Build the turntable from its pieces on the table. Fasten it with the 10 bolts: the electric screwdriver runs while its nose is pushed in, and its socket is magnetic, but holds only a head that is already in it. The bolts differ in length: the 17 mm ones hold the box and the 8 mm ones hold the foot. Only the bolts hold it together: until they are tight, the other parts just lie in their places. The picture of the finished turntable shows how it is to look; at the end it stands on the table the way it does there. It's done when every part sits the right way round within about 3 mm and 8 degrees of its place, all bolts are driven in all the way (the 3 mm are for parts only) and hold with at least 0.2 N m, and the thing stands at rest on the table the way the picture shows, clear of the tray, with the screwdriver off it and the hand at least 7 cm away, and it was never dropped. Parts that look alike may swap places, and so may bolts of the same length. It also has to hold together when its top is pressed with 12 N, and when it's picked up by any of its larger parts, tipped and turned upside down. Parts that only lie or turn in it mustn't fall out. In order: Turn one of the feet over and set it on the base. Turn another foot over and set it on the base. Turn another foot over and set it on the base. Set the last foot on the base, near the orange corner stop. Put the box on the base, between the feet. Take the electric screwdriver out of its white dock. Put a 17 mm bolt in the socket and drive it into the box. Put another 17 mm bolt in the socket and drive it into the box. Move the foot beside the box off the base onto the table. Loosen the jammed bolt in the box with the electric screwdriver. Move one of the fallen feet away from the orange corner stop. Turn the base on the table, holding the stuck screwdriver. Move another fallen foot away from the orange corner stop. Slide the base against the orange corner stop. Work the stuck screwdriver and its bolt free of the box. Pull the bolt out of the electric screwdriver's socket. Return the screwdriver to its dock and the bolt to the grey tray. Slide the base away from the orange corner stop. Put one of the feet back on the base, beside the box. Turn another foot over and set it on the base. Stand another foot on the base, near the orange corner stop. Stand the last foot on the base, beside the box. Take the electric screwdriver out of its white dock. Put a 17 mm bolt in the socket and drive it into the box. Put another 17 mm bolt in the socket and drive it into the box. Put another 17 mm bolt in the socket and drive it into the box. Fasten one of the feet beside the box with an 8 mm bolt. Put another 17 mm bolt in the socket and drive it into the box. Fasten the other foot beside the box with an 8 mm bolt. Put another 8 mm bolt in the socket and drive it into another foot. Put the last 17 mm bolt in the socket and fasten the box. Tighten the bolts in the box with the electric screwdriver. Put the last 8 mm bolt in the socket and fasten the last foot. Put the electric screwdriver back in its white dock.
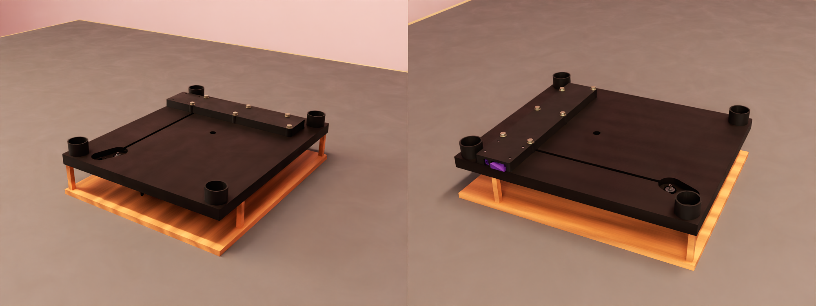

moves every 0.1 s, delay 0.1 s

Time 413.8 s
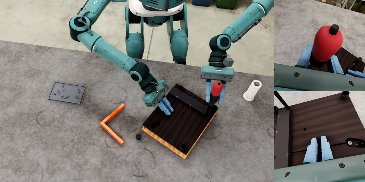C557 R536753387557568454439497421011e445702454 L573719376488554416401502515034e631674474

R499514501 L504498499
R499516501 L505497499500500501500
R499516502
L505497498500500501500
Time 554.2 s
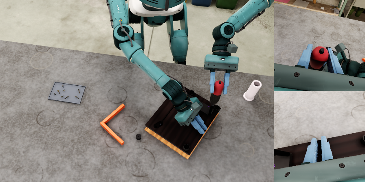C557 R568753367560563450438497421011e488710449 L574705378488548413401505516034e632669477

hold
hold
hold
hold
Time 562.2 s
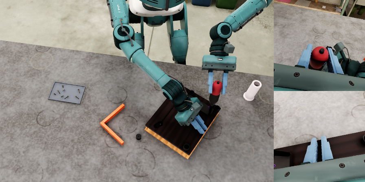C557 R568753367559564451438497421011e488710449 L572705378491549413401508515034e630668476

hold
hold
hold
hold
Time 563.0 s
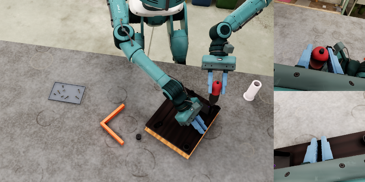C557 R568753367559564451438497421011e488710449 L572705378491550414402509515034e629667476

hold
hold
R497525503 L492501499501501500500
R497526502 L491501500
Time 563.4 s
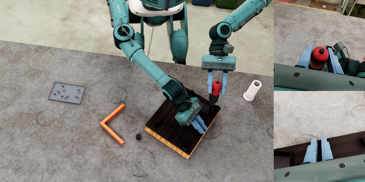C557 R568753367559564451438497421011e488710449 L572705378491550414402509515034e629667476

L490501500501501499500
L489501499
hold
hold
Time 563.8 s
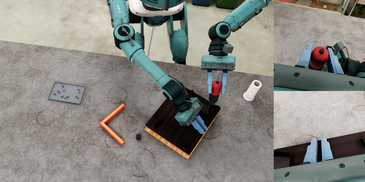C557 R568753366559564451438497421011e489710449 L572705378493550414401509514034e629667476

L490501500
hold
hold
L490501499
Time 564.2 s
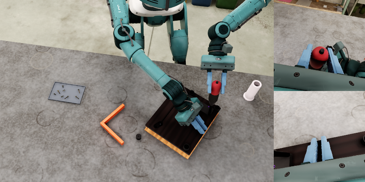C557 R568753366559564451438497421011e489710449 L572705378493550414401509514034e629667476

hold
hold
hold
hold
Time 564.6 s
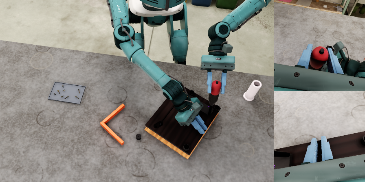C557 R568753366559564451438497421011e489710449 L572705378493550414401509514034e629667476

hold
R496528503
R496530503 L489500499
R496531504 L487500499500502500500
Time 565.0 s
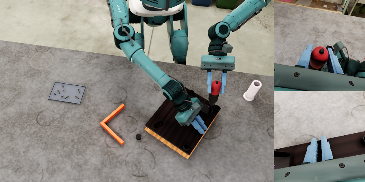C557 R568753366560563450438497421011e488710449 L572705378493550414401510514034e628667476

hold
L486500499
L487500499500502500500
hold
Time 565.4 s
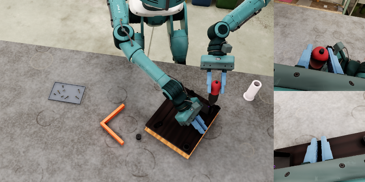C557 R568753367560563450438497421011e488710449 L571705378493550414401510513034e628667476

hold
hold
hold
hold
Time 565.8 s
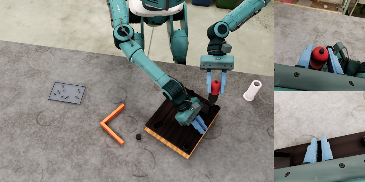C557 R568753367560563450438497421011e488710449 L571705378493550414401510513034e628667476

hold
hold
hold
hold
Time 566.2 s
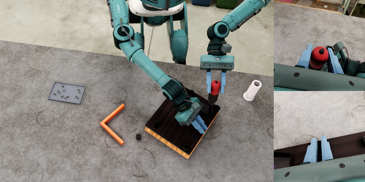C557 R568753367560563450438497421011e488710449 L571705378493550414401510513034e628667476

hold
L487500499
R495533503
R495534503 L485500499
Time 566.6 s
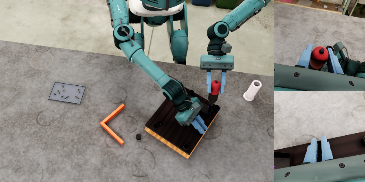C557 R568753367560563450438497421011e488710449 L571705378493550413401510513034e628667476

L485501499501502499500
L484501499
L484501499501503499500
hold
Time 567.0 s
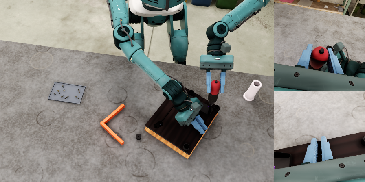C557 R569753367560562450438497421011e488710449 L571705378495550413401511512034e628667475

hold
hold
hold
R495534503
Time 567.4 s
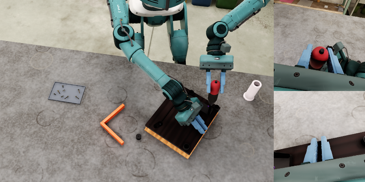C557 R569753367560562450438497421011e488710449 L571705378494550413401511513034e628667475

hold
hold
hold
hold
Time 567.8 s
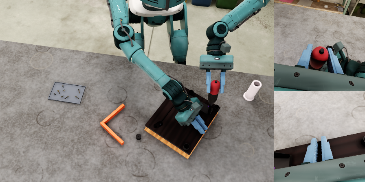C557 R569753367560562450438497421011e488711449 L571705378494550414401511513034e628667475

hold
R495536503 L484501498
R495538503 L483501498
L483501498500502500500
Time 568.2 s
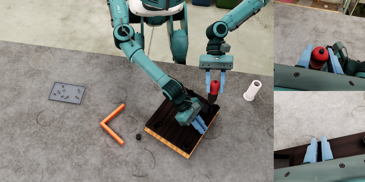C557 R569753366560562450438497421011e489711449 L571705379494550414401511513034e627667475

L482501499
L482502498
hold
L483501498500504500500
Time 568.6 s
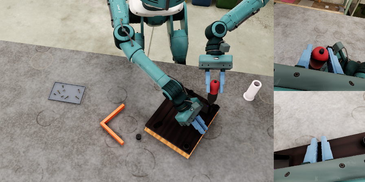C557 R569753366560562450438496421011e488711449 L570705379495550413401511512034e627667475

hold
hold
hold
hold
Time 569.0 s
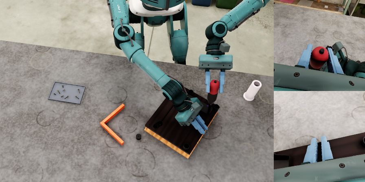C557 R569753366561562450438496421011e489711449 L570705379495549413401511512034e627667475

hold
hold
hold
hold
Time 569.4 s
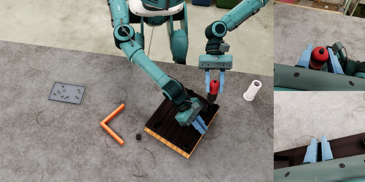C557 R569753366561562450438496421011e489711449 L570705379495549413401511512034e627667475

hold
L482502498501503499500
hold
L481503498
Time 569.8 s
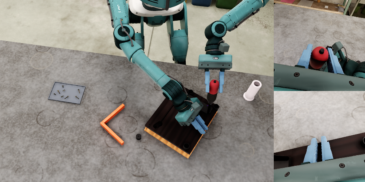C557 R569753366561562450438496421011e489711449 L570705379495550413401512512034e627667475

L481503498
hold
L482503498502504499500
L482503498
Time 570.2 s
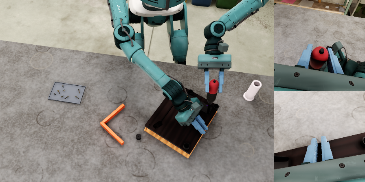C557 R569753366561562450438496421011e488711449 L570705379496549413401512512034e626667475

hold
hold
hold
L483503497501503500500
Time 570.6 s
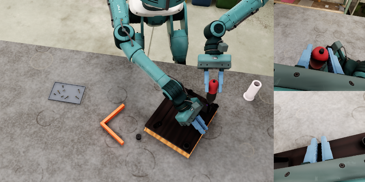C557 R569753366561562450438496421011e488711449 L569705379496550414401512512034e626667475

hold
hold
hold
hold
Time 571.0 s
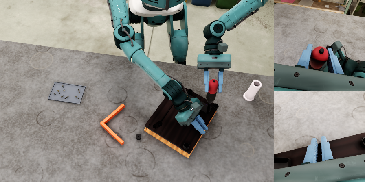C557 R569753366561562450438496421011e489711449 L569705379496550414401512512034e626667475

R494539503 L482503497
L481503498501503499500
L480503498
R494540504 L480503498
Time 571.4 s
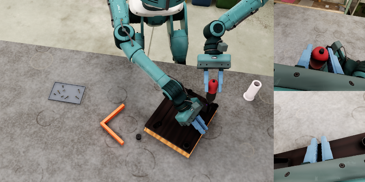C557 R569753366561562450438496421011e489711449 L569705379496550414401513512034e626666475

L480503498
hold
hold
hold
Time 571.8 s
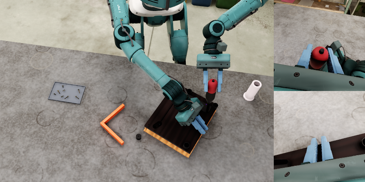C557 R569754366560562449439495421011e490711450 L567705380494551414402512513034e625666474

hold
R492530503 L492503495
hold
hold
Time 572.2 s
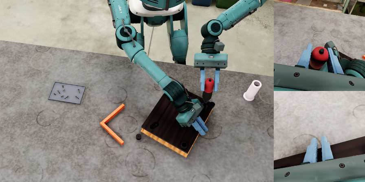C557 R569755366559563450439495421011e491712450 L566705380494551414402511514034e625666474

hold
hold
hold
hold
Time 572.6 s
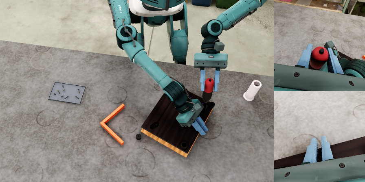C557 R569755366559563450439495421011e491711450 L566705380494551414402511514034e625666474

hold
hold
hold
hold
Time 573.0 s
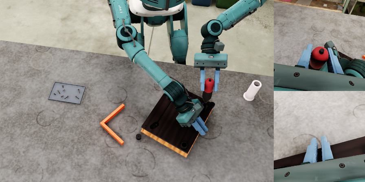C557 R569755366559563450439495421011e491711450 L566705380494551414402511514034e625666474

hold
hold
hold
hold
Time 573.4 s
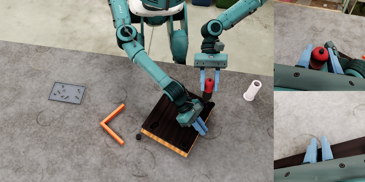C557 R569755366559563450439495421011e491711450 L566705380494551414402511514034e625666474

hold
hold
hold
hold
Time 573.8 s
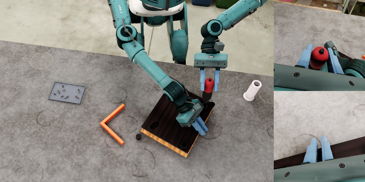C557 R569755366559563450439494421011e491711450 L566705380494551414402511514034e625666474

hold
hold
hold
hold
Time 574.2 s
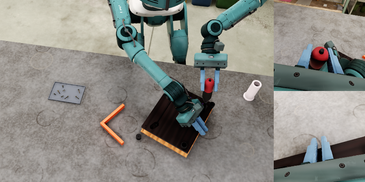C557 R569755366559563450439495421011e491711450 L566705380494551414402511514034e625666474

hold
hold
hold
hold
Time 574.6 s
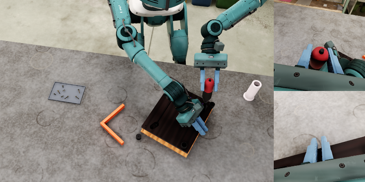C557 R569755366559563450439494421011e491711450 L566705380494551414402511514034e625666474

hold
hold
hold
hold
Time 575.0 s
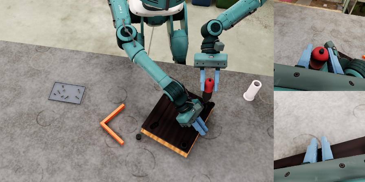C557 R569755366559563450439494421011e491711450 L566705380494551414402511514034e625666474

hold
hold
hold
hold
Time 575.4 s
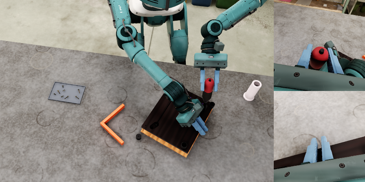C557 R569756366559563450439494421011e491711450 L566705380494551414402511514034e625666474

hold
hold
hold
hold
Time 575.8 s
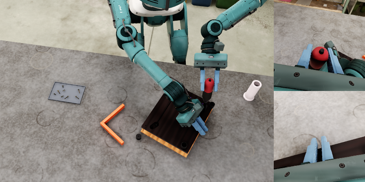C557 R569756366559563450439494421011e491711450 L566705380494551414402511514034e625666474

hold
hold
hold
hold
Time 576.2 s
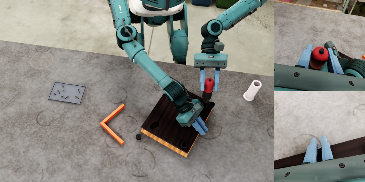C557 R569756366559563450439494421011e491711450 L566705380494551414402511514034e625666474

hold
hold
hold
hold
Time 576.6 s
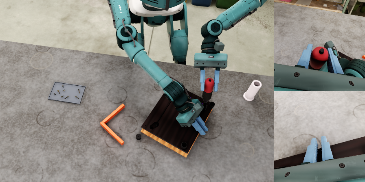C557 R569756366559563450439494421011e491711450 L566705380494551414402511514034e625666474

hold
hold
hold
hold
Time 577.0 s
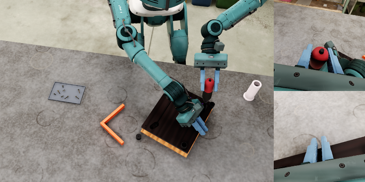C557 R569756366559563450439494421011e491711450 L566705380494551414402511514034e625666474

hold
hold
hold
hold
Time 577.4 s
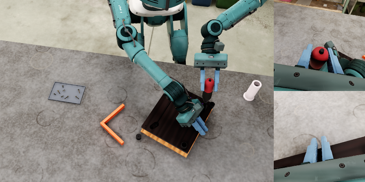C557 R569756366559563450439494421011e491711450 L566705380494551414402511514034e625666474

hold
hold
hold
hold
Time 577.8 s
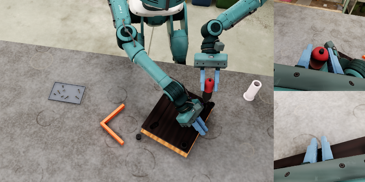C557 R569756366559563450439494421011e491711450 L566705380494551414402511514034e625666474

hold
hold
hold
hold
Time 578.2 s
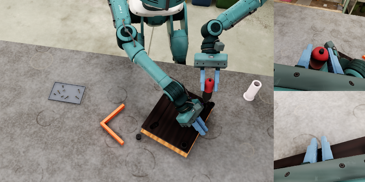C557 R569756366559564450439494421011e491711450 L566705380494551414402511514034e625666474

hold
hold
R491527504 L494503496
R491525504 L496502496500502499500
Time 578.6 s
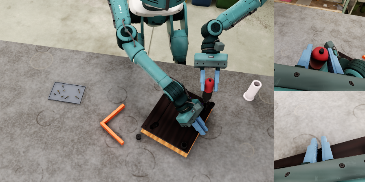C557 R569756366559563450439494421011e491711450 L566705380494551414402511514034e625666474

R491522504 L498502497500501500500e500498501
R491520504 L499502497499501500500
R491518504 L500501497499501500500
R491517504 L501501497499500501500
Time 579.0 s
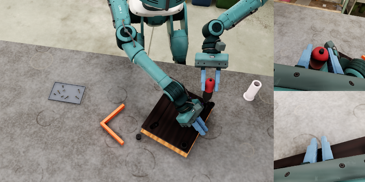C557 R570756366559564451439495421012e491711450 L566705380492551414402510515034e627666475

R491516504 L502501498
R491515504 L502501498499500500500
R491514504
hold
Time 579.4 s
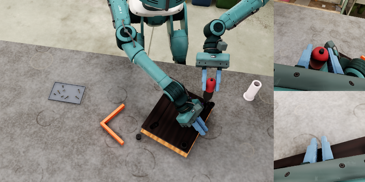C557 R570756366559564451439495421012e491711450 L567705381491550414401508515034e628666476

hold
hold
hold
hold
